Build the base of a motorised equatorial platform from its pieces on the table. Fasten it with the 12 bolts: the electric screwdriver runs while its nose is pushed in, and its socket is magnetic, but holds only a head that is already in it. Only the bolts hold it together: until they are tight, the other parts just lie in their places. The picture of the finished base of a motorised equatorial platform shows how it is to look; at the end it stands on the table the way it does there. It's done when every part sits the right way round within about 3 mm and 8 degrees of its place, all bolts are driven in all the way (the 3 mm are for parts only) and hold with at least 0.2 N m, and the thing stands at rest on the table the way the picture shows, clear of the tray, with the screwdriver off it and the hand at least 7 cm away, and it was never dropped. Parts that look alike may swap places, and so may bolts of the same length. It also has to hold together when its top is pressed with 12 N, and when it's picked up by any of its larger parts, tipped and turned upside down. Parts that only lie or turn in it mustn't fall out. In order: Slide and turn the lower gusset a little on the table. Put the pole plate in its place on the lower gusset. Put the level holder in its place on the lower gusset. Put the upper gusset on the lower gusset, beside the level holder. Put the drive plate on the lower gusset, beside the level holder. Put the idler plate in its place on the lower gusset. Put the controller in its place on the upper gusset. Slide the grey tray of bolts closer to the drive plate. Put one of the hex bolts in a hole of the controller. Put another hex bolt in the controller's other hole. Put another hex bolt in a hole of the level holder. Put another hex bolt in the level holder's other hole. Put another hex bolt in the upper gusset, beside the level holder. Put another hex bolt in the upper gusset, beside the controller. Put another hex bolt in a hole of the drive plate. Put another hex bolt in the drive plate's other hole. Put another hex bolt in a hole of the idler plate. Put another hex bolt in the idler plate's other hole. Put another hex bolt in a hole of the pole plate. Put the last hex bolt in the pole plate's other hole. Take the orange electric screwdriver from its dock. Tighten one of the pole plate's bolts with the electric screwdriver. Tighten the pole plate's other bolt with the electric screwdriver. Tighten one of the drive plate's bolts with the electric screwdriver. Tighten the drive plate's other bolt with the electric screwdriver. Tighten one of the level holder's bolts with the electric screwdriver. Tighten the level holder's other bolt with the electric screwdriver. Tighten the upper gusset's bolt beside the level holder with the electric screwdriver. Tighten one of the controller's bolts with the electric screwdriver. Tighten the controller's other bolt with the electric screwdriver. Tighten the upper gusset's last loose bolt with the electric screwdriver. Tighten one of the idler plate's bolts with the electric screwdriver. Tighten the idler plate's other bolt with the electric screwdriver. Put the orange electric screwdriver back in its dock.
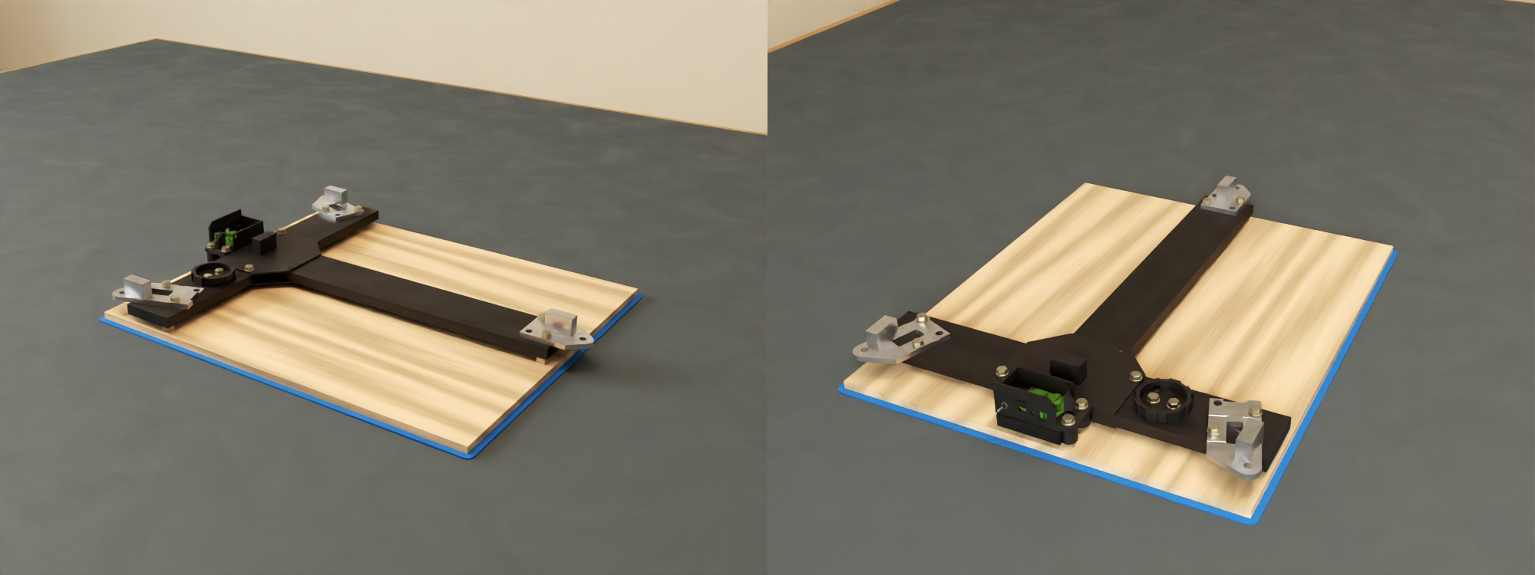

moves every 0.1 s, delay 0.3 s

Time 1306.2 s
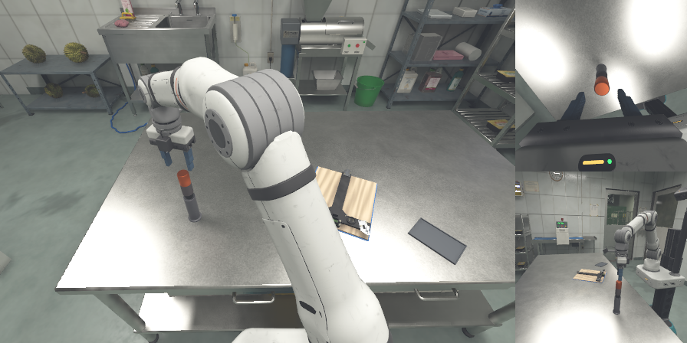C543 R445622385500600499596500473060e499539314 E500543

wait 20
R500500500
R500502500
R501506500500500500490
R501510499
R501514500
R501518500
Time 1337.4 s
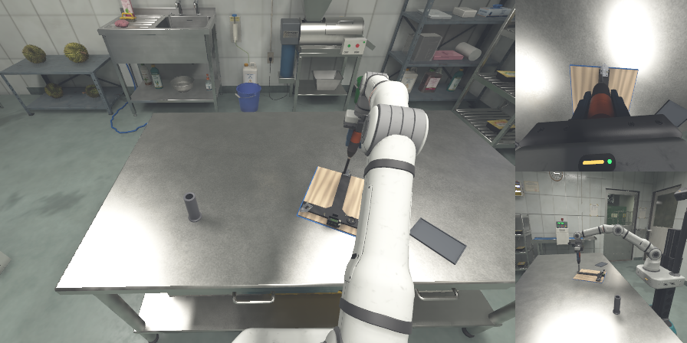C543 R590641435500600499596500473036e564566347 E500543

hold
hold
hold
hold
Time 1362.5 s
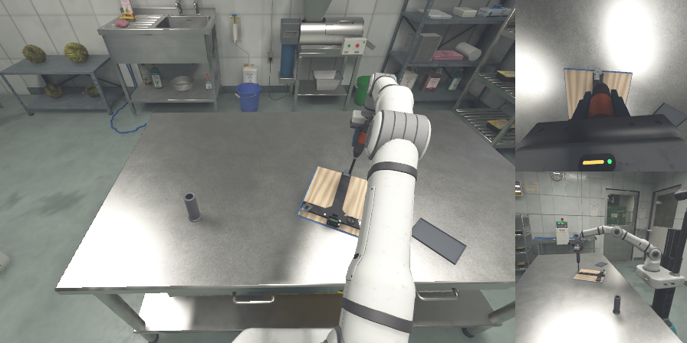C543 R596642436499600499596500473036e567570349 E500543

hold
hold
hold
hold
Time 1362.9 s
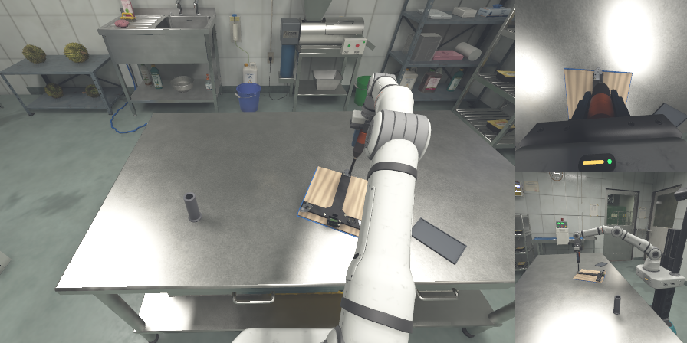C543 R596642436499600499596500473036e567570349 E500543

hold
hold
hold
hold
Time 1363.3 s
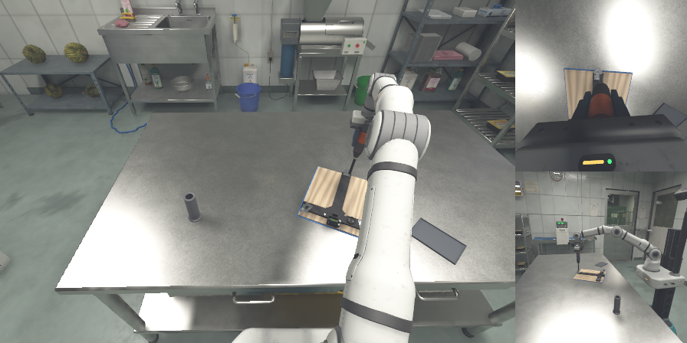C543 R596642436499600499596500473036e567570349 E500543

hold
hold
hold
hold
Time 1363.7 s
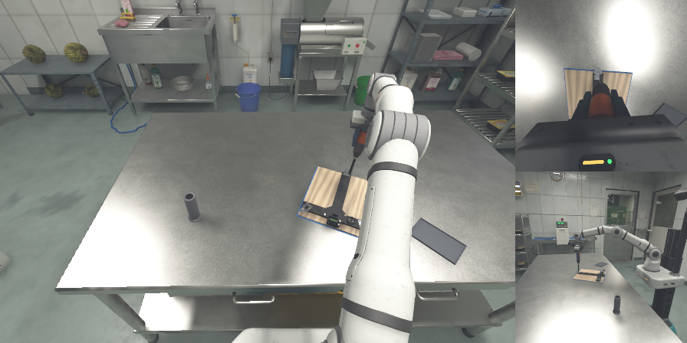C543 R596642436499600499596500473036e567570349 E500543

hold
R500500500
R500496500
R500491500
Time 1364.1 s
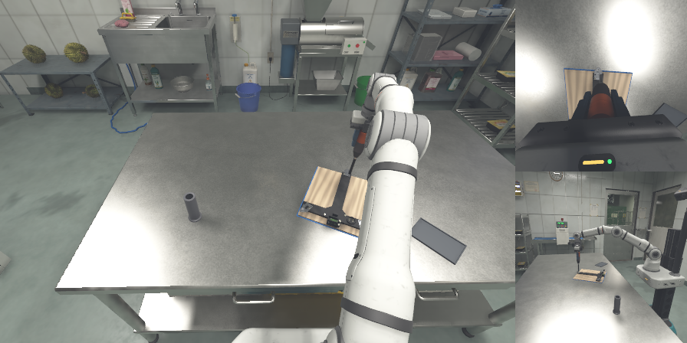C543 R596642436499600499596500473036e567570349 E500543

R499485497
R499479492
R499482482
R499485470
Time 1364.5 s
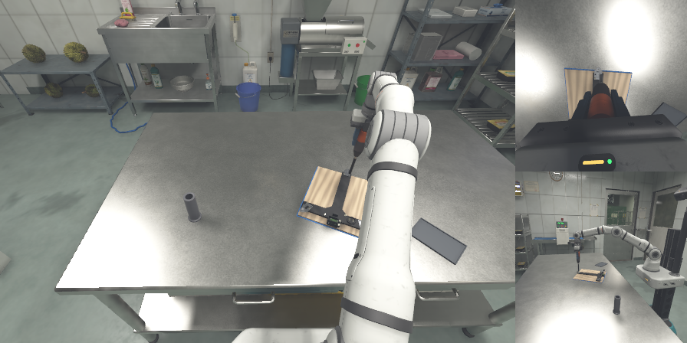C543 R596640435499600498596500473036e567570348 E500543

R498486458
R498487451
R498490449
R498494449
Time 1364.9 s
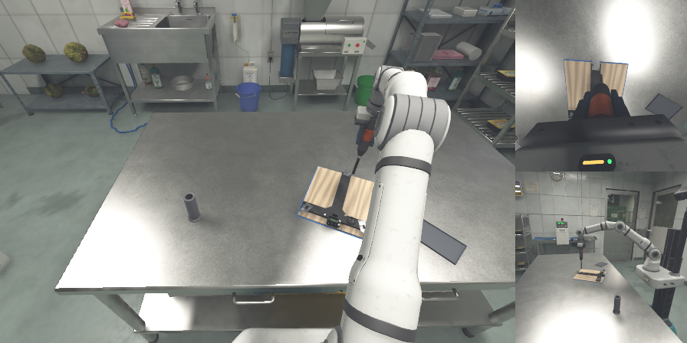C543 R596633426499600499596500473036e565559341 E500543

R497497449
R498501448
R499504449
R499506451
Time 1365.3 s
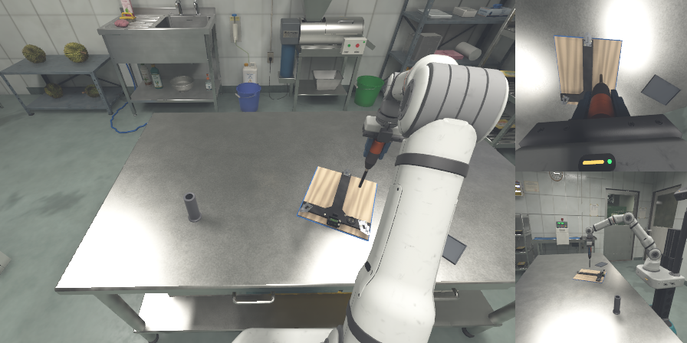C543 R595630404499600499596500473036e563540325 E500543

R499506459
R499504471
R499502484
R499500494
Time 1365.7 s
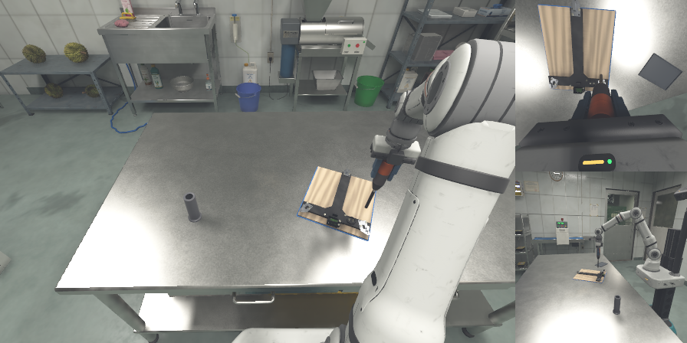C543 R594633382499600499596500473036e560530310 E500543

R500499499
hold
hold
hold
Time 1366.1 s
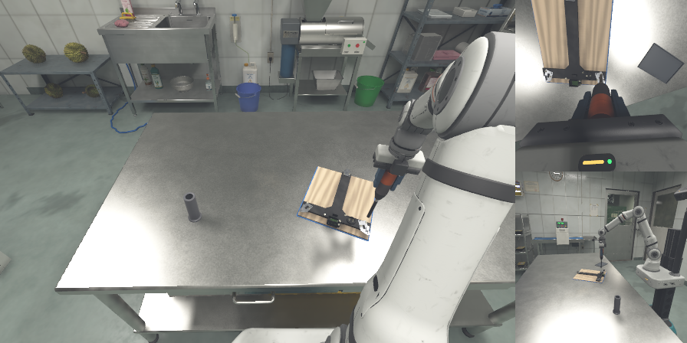C543 R594634376499600499596500473036e559527305 E500543

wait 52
R500499499
R500502499
R500505499
R500509498
R500510497
R500508498
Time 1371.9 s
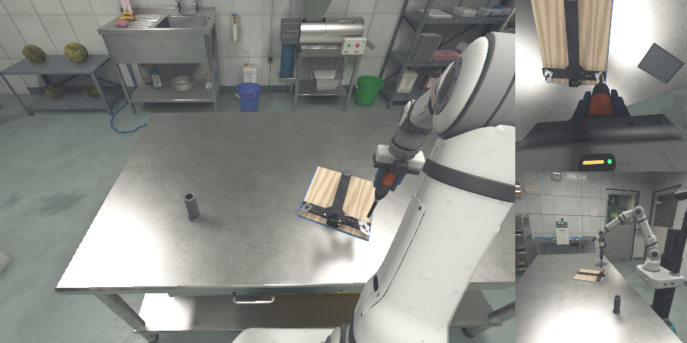C543 R594635376499600499596500473036e559527305 E500543

R500506499
R500504499
R500503500
R500503500
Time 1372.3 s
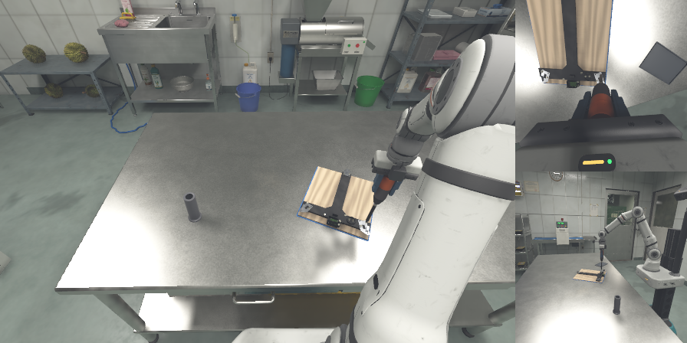C543 R594639375499600499596500473036e560528306 E500543

R500505500
R500505500
R499505500
R500505500
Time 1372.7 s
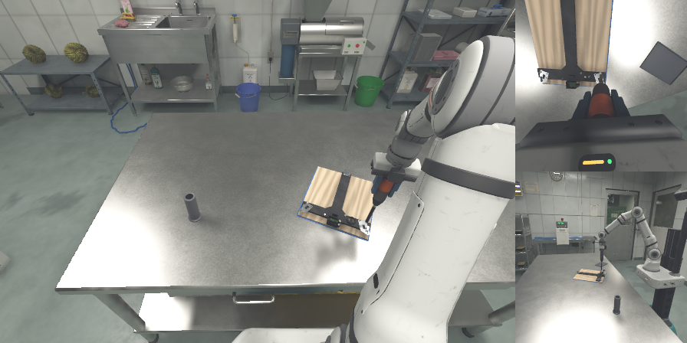C543 R594640375499600499596500473036e560528307 E500543

hold
hold
hold
hold
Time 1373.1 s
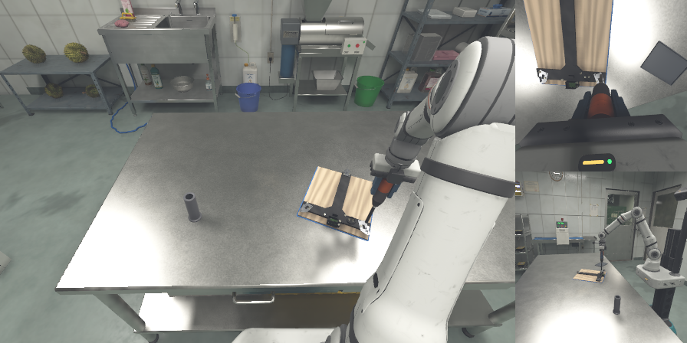C543 R594641375499600498596500473036e560528308 E500543

hold
hold
hold
R500504500
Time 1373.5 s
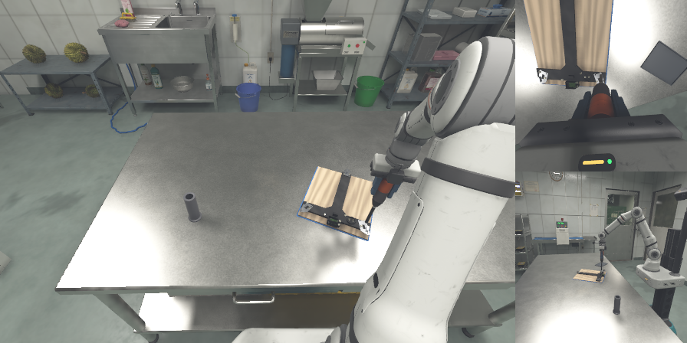C543 R594641375499600499596500473036e560528307 E500543

hold
hold
hold
hold
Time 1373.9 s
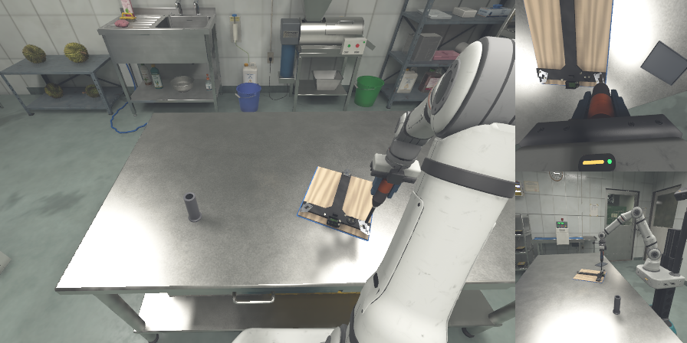C543 R594641375499600499596500473036e560529308 E500543

hold
hold
hold
hold
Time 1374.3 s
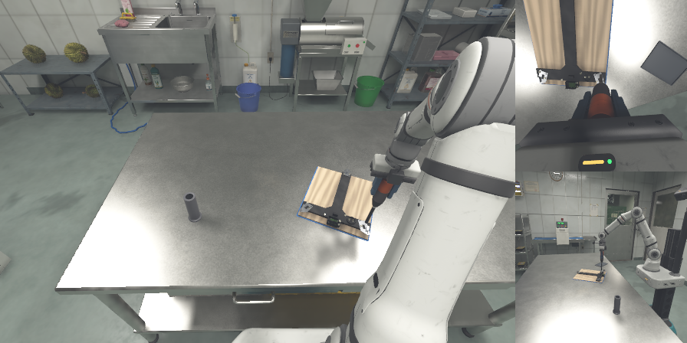C543 R594641375499600499596500473036e560529308 E500543

hold
hold
hold
R500503501
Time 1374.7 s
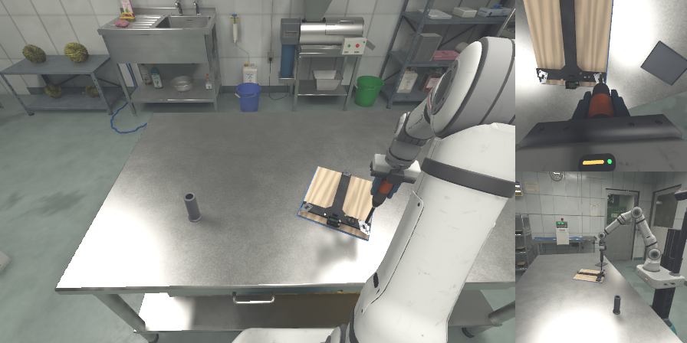C543 R594642375499600499596500473036e560529308 E500543

hold
hold
R500504500
hold
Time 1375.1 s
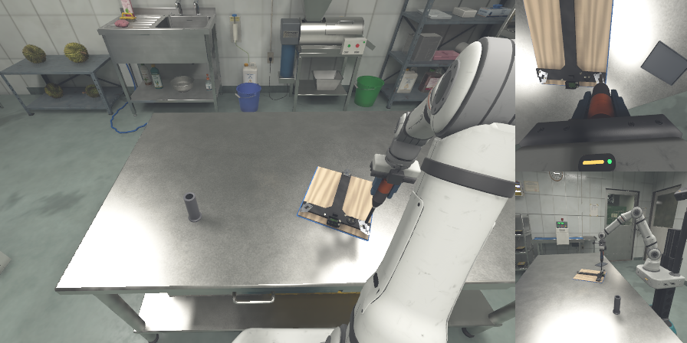C543 R594642375499600498596500473036e560529308 E500543

hold
hold
hold
hold
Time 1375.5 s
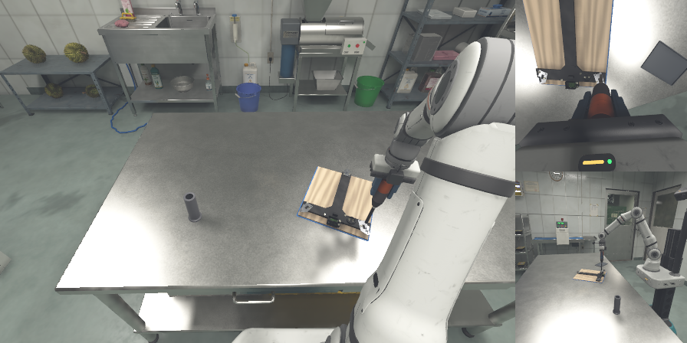C543 R594642375499600498596500473036e560529308 E500543

hold
hold
hold
hold
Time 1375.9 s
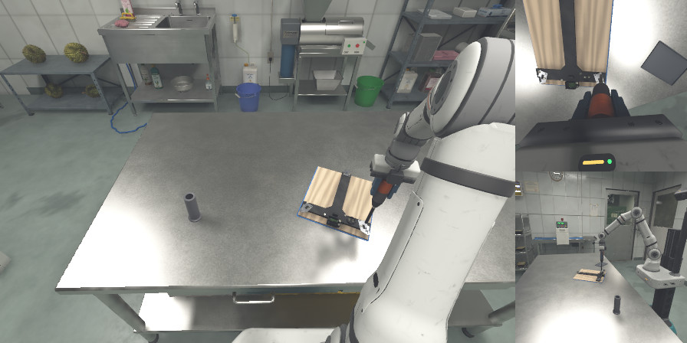C543 R594642375499600498596500473036e560529308 E500543

hold
R500503500
hold
hold
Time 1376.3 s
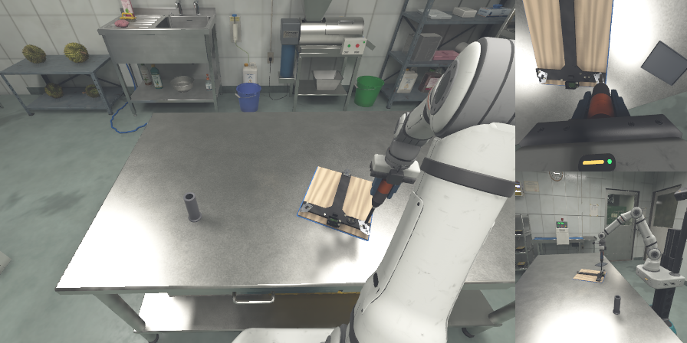C543 R594642375499600498596500473036e560529308 E500543

hold
hold
hold
hold
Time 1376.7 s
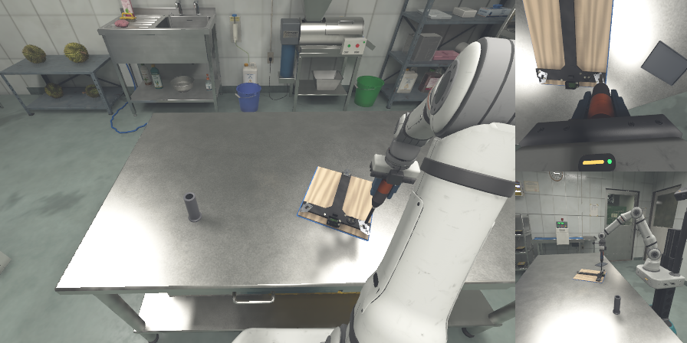C543 R594642375499600499596500473036e560529308 E500543

hold
hold
hold
hold
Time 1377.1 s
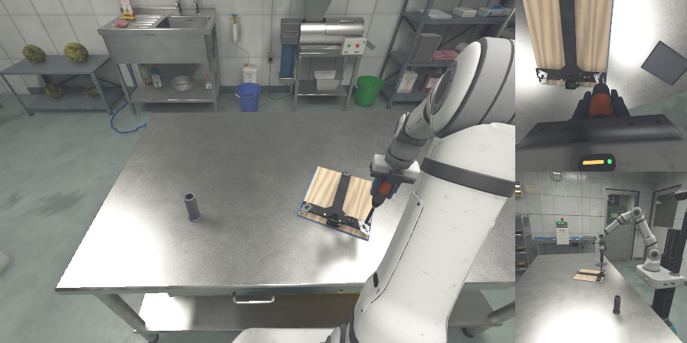C543 R594642375499600499596500473036e560529308 E500543

hold
hold
hold
hold
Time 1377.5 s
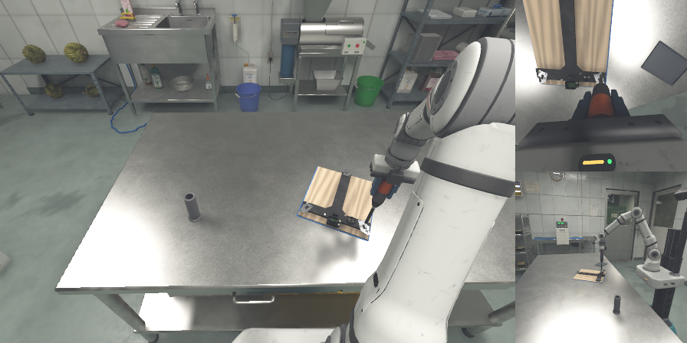C543 R594642375499600499596500473036e560529308 E500543

R500502500
R500500500
R500495500
R500491500
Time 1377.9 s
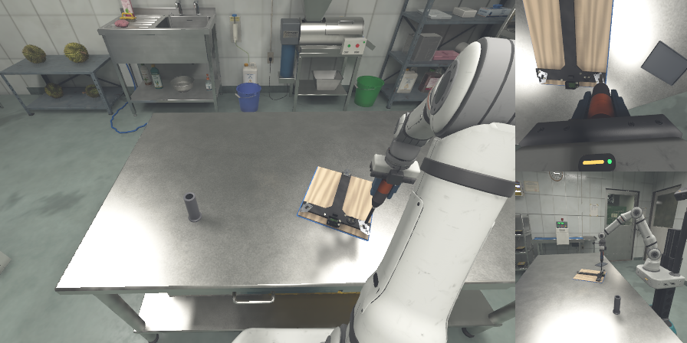C543 R594642375499600499596500473036e560529308 E500543

R499486500
R498483499
R494486497
R490489496
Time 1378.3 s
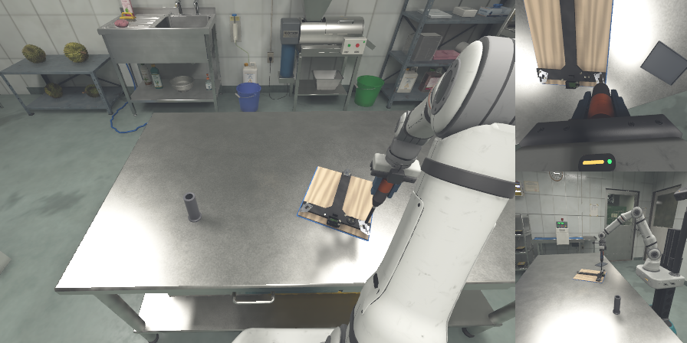C543 R594640375499600498596500473036e560528307 E500543

R488492495
R489495495
R494498497
R498499499
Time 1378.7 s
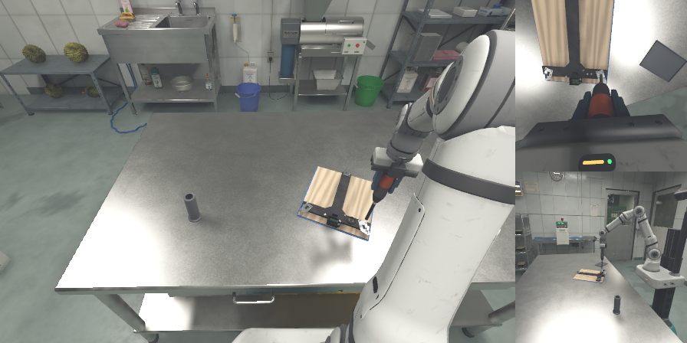C543 R591635374500600499596500473036e557526303 E500543

hold
hold
hold
hold
